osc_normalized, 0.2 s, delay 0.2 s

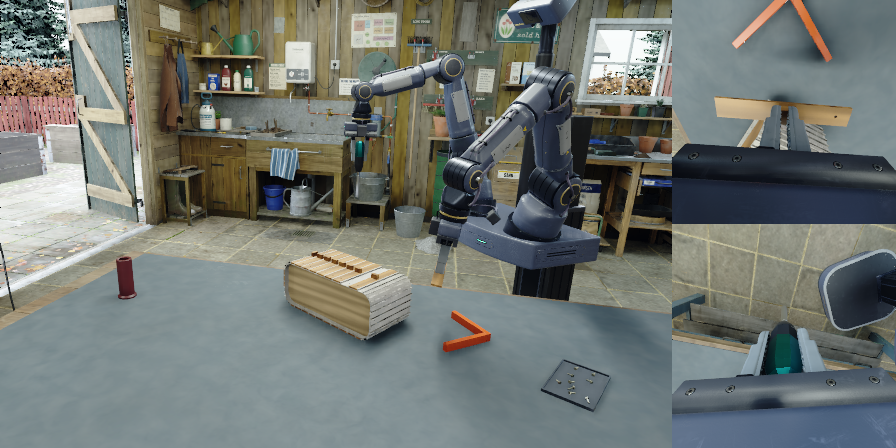R 454 -302 337, 1 0 -100, -96 28 -1, 31. L 517 338 171, 10 -8 -99, 61 79 -1, 7. Base. Camera 1131 1214 567, -35 -89 -28, -93 36 3

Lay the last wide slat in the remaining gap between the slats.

[0.000, 0.000, 0.000, 0.000, 0.000, 0.000, 1.00, 0.227, -0.177, 0.022, -0.024, -0.006, -0.206, 1.00, 0.000, 0.000, 0.000]
